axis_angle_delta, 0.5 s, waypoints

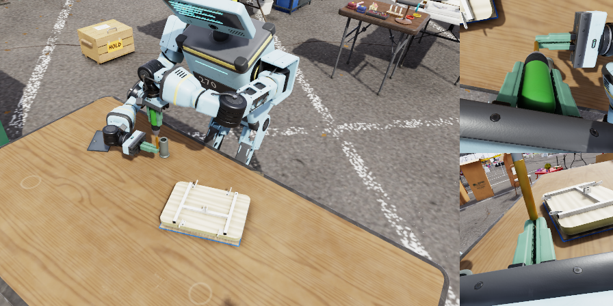R 463 -42 129, -28 96 -3, 96 28 0, 2. L 460 -33 278, 0 0 -100, 2 -100 0, 33. Base. Camera 1232 803 1094, -64 -40 -65, -58 81 7

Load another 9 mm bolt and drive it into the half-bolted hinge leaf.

right position: 0.0 -0.2 0.0; gripper: 0.8
left position: 0.0 0.0 0.2; rotation: 0.13 0.99 -0.01 0.4; gripper: 2.3
base: 0.0 0.0 0.0
